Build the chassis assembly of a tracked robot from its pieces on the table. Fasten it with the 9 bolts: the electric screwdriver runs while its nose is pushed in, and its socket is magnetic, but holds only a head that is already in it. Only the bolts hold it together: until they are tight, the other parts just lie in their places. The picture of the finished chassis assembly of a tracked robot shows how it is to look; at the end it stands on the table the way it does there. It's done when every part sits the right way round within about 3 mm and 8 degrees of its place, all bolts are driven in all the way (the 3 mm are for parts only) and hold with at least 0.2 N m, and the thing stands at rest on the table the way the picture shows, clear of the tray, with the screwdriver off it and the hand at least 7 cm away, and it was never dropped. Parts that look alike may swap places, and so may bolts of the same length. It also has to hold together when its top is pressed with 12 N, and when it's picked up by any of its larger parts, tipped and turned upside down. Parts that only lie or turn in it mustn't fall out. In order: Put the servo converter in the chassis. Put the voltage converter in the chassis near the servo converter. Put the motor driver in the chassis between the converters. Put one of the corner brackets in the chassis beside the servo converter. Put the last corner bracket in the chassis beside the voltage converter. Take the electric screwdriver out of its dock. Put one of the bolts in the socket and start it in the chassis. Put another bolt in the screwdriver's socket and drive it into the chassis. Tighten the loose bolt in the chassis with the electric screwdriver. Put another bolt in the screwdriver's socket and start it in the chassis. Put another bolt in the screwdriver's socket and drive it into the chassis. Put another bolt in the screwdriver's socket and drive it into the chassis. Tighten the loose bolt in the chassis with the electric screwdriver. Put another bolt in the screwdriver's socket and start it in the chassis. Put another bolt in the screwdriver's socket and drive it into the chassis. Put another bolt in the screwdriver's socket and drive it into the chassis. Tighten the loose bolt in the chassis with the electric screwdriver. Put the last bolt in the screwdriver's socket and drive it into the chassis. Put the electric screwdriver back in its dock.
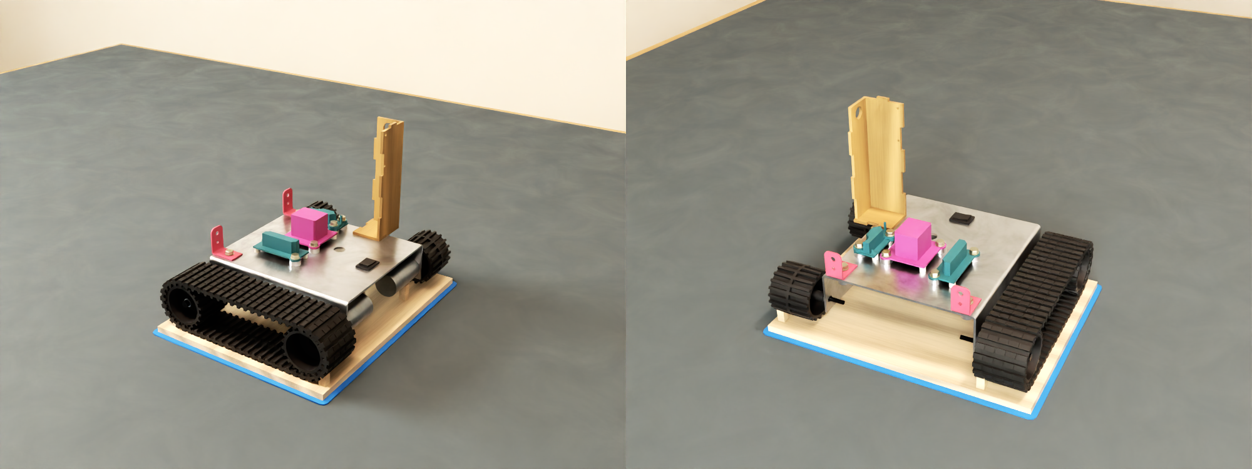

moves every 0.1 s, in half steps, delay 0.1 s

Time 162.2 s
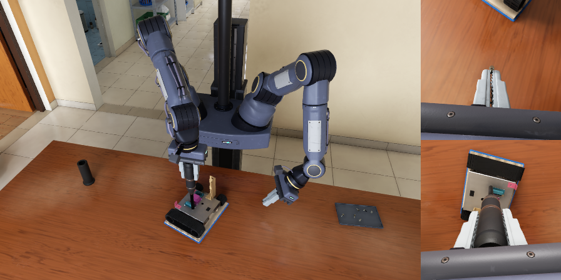C539 R480679420501600500403500525032e455585486 L545720426439579500500500600002e573599449

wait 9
R499498502
R499488502
R499476502
R499462504
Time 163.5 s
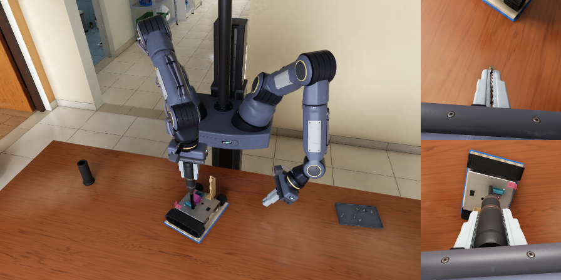C539 R480677420501600500403501525032e454584487 L545720426439579500500500600002e573599449

R500456506
R496464509
R486478518
R480486526
